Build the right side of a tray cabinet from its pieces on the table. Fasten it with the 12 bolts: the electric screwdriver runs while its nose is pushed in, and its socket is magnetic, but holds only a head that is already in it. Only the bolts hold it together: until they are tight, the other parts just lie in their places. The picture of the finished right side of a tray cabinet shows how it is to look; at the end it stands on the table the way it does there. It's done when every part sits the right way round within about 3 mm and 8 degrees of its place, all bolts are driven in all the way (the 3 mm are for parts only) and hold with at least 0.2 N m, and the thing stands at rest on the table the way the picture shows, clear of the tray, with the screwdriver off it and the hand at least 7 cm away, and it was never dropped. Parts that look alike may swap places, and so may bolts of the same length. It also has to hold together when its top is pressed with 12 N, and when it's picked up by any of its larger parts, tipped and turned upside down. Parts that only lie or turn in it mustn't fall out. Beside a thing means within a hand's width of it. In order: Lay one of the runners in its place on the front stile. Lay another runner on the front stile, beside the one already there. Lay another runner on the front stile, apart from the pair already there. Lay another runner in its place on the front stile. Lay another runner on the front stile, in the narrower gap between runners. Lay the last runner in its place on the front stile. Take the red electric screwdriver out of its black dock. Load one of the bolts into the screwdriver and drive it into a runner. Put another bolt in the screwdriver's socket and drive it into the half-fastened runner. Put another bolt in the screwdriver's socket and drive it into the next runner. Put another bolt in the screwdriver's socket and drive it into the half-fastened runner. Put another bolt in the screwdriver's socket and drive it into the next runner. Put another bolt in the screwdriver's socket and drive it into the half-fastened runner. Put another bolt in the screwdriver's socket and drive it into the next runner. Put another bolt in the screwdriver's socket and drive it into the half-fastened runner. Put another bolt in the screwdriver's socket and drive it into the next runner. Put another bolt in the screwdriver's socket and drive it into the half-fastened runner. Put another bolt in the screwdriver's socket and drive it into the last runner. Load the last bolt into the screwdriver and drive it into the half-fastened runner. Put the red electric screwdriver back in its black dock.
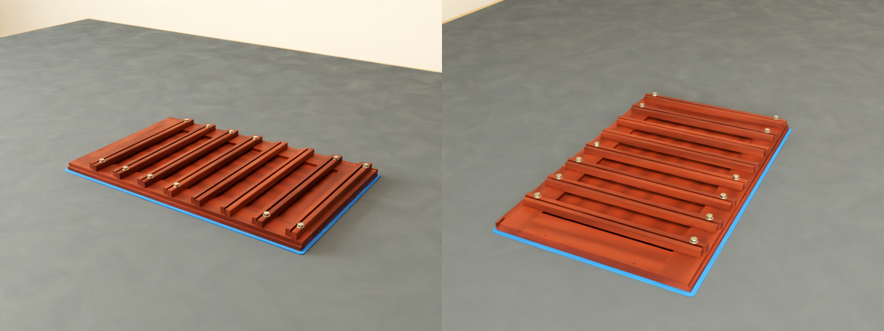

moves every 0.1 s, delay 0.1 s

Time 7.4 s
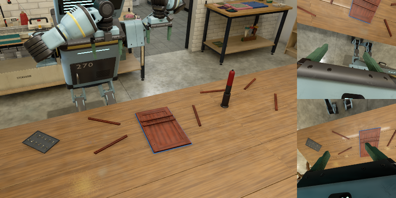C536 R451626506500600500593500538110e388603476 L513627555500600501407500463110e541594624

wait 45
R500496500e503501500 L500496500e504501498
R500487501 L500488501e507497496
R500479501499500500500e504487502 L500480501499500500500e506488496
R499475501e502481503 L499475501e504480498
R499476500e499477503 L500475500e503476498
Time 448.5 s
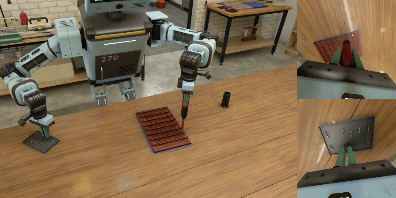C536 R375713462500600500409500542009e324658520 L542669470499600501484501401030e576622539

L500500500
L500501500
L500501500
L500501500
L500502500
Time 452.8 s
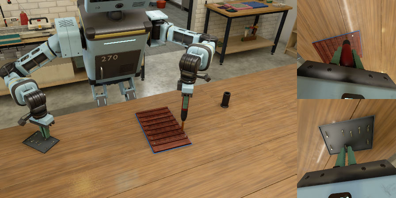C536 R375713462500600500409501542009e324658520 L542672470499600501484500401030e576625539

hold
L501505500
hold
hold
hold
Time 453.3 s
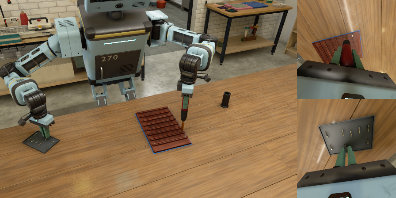C536 R375713462500600500409501542009e324658520 L542672470499600501484500401030e576626539

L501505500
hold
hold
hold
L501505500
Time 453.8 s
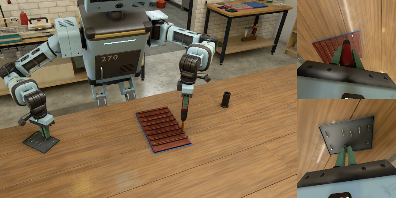C536 R375713462500600500409501542009e324658520 L542672470499600501484500401030e576626539

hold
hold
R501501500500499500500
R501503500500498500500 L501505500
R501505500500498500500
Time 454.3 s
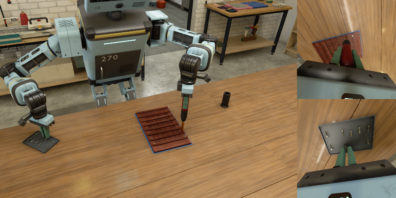C536 R375713462500600500409501541009e324658520 L542673470499600501484500401030e576626539

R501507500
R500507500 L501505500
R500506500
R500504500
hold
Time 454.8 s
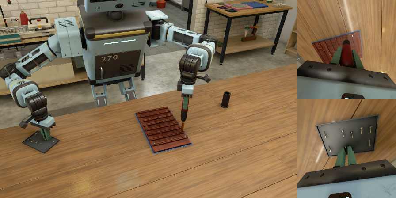C536 R375716462500600500408501540009e324659520 L542673470499600501484500401030e576626539

R501502500500500500491 L501505500
hold
hold
L501506500
hold
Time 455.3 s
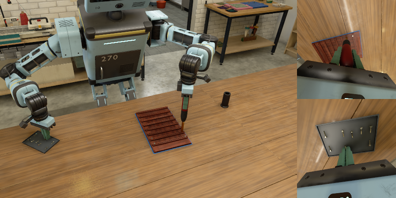C536 R375716462500600500408500540002e324659520 L542673470499600501484500401030e576626539

hold
hold
hold
hold
hold
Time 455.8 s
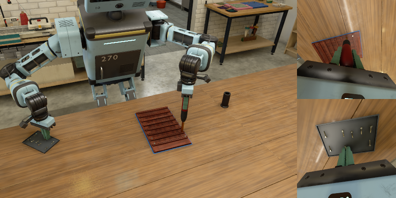C536 R375716462500600500408500540002e324659520 L542673470499600500484500401030e576626539

L501506500
hold
hold
hold
R500501500
R500498500
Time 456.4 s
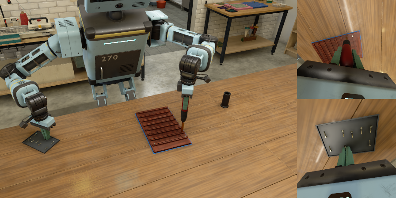C536 R375716462500600500408501540002e324659520 L542673470499600500485500401030e576626539

R501494500
R502488500500499500500
R505484500500498500500 L501505500
R514485502500494499500
R524487505500489498500
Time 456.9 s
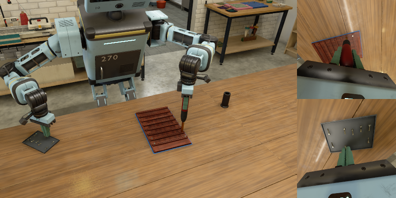C536 R377710462501600499407501537002e324657519 L542673470499600500484500401030e576626539

R536491507501484497500
R546496509501479496500
R551500510500477495500
R553501510500476495500e527522479
R554501511499475495500e529518477
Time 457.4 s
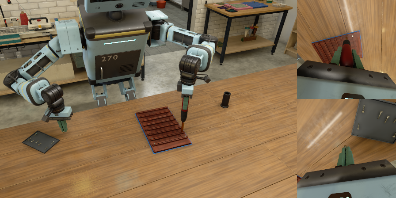C536 R400707467507600501400507502002e332665511 L542673470499600501484500401030e576626539

R553500511499476495500
R553500511499476495500e532514478
R554500511498476494500e532508477
R553500511498476494500
R553501511498476494500
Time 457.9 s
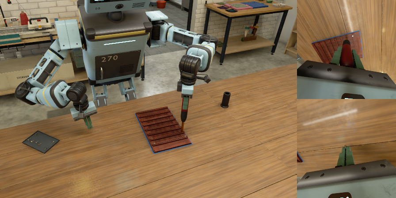C536 R430707472516599503412515456002e350673498 L542673470499600501484500401030e576627539

R553501511497476494500
R553500511496476494500
R554500512496476494500
R554500512496477494500
R554500511496477494500
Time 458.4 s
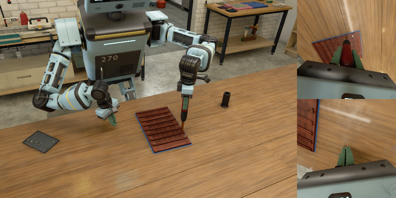C536 R459707478523597506444519420002e373679490 L542673470499600501484500401030e576626539

R554500511495477494500
R554500511494477493500
R553500511494477493500
R553500511494477493500
R554500511494477493500
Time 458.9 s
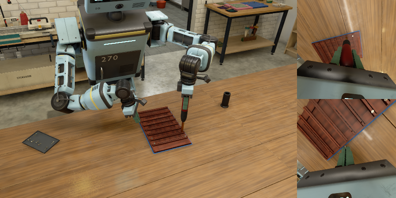C536 R489707484531595509487513402002e397679485 L542673470499600501484500401030e576626539

R551500511494478493500
R546502510494480493500
R537505507495485494500
R526507504496489496500
R514509502498494498500
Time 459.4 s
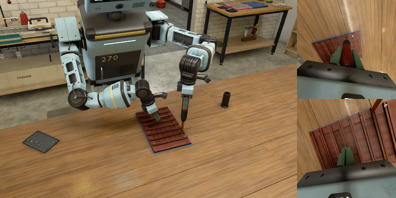C536 R514709489537592511524502403002e417674486 L542673470499600501484500401030e576626539

R506510500499498499500
R502509500500499499500
R500506500
hold
hold
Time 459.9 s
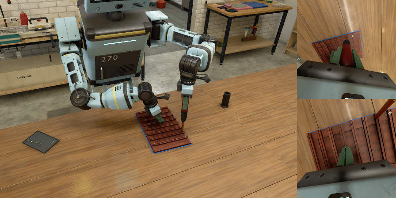C536 R517711490539591511528499404002e419675487 L542673470499600500484500401030e576626539

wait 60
L501497500
L501485500
R500502499 L501485500
R500498499 L500489500
R499494500e501500501 L499496500
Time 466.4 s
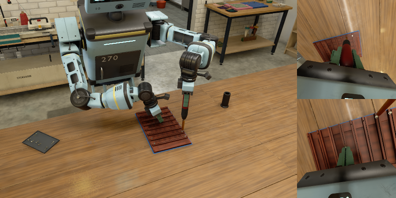C536 R517711490539591511528500404002e419675487 L542669470500600500484500401030e576624539

R498490500 L498496501499500501500
R492489500 L493496504499500503500
R483489499 L487497506498501505500
R473491497 L478499510497502508500
R463493496 L470501515497502511500
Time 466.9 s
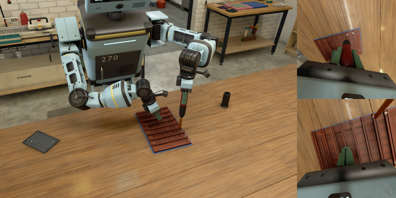C536 R513706489539592511528500404002e417674486 L539667471495600499484498401030e577624540

R456495496 L464503518496502513500e509510513
R452496496 L460504520496502515500
R450497495 L459504521495502516500
R450498495 L459503521495502516500
R450497495 L459503522495503516500
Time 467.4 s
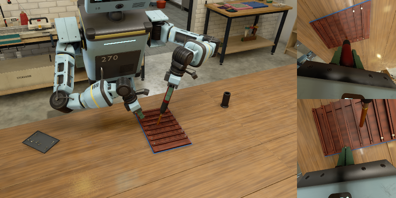C536 R489703487539591511528500404002e394675483 L519669481470595492482486403030e582631547

R450497495 L459502521495503515500
R455497495 L461500518495502514500
R462498497 L463499515496501512500e501511505
R472499498 L469498510497501510500
R482499498 L475496506497501507500
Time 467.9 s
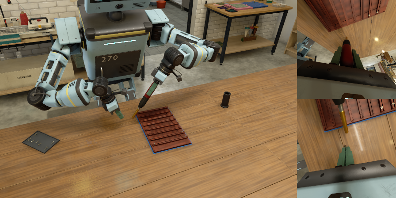C536 R464702485539591511528500404002e368672485 L498670492446583485484473405030e583640552

R490500499 L483496502
L490496499
L495498499500501501500
hold
hold
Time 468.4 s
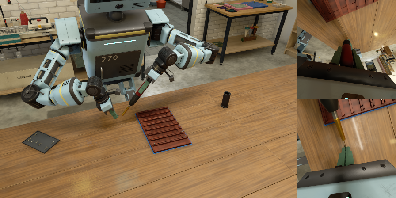C536 R458701485539592511528500404002e363670487 L489668494441579484485469406030e581641549

hold
L500499500
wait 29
R503502502
R507504504
R509505505
R508504504
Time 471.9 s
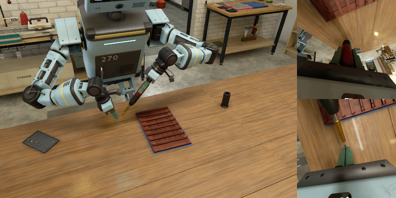C536 R460702486539592511528500404002e364671487 L489668494440579484485469406030e581641549

R506500502
R504497501
R502496501
R500496500
R500496500501500496500
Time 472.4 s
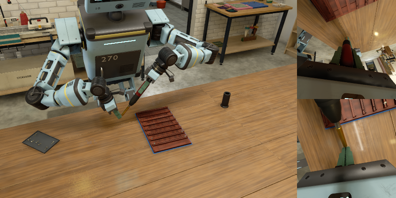C536 R463703487538592511528500404002e367672486 L489668494440579484484469406030e581641549

R500497500503500489500
R501498501505500484500
R502498501505500483500
R503499501505500483500
R504501501505500483500
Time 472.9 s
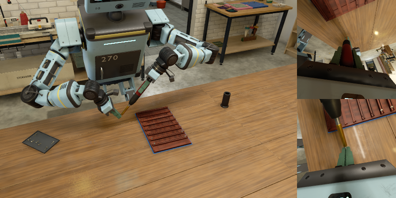C536 R463702487555582516528500404002e358674492 L489668494439578484485469406030e582641550

R503501501504500487500 L500502500494507497500
R502500500 L499502500484520495500
L500502500478528493500
L499501500477530493500
L499501500491512497500
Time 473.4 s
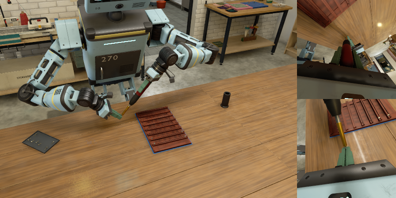C536 R464703487568570520528500404002e353675497 L489668494440578484460453421030e582642550

L498501500512484503500e500496498
L499502500526466508500
R501498501 L499502500530459509500
L499501500531458509500
L499501500531459509500
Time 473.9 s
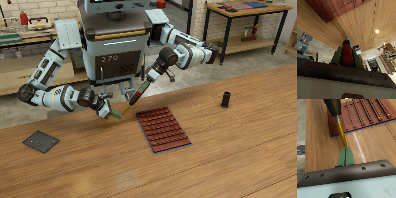C536 R464703487568570520528500404002e353675497 L490668494440578484488471405030e582641550

hold
L499501500495507498500
L499501500481525494500e499498498
L499501500478530493500
L499501500483522495500
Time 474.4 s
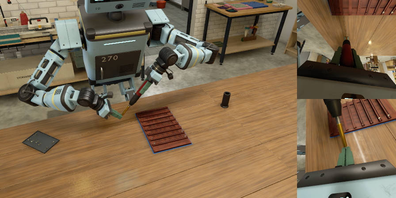C536 R464703487568570520528500404001e353675497 L489668494440578484506484401030e582641550

L499501500492510497500
hold
hold
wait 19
L500501500501498500500
L500501499505493501500
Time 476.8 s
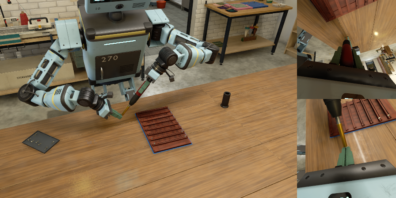C536 R464703487568570520528500404002e353675497 L489668494440578484485469406030e582641549

L499501499508489502500
L499501500510487503500
L499501500511485503500
L499501500511484503500
L499501500512484503500
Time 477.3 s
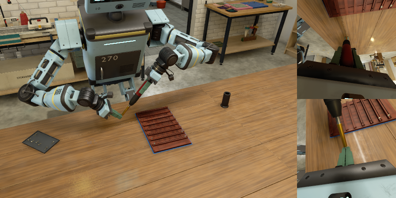C536 R464703487568570520528500404001e353675497 L489668494440578484505484401030e582641549

L500501500513483504500
L500501500508489502500
L499500500492510497500
R500499500 L499500500477530493500e499498498
L499501500470539491500
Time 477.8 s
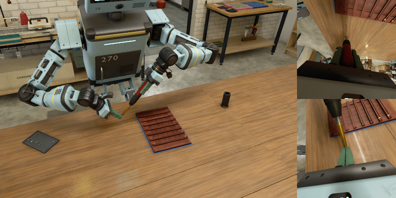C536 R464703487568570520528500404001e353675497 L490668494440578484518494402030e582641550

L499501500469541491500
L500500500469541490500
L499500500476533492500
L499501499496505499500
L500501500515480505500
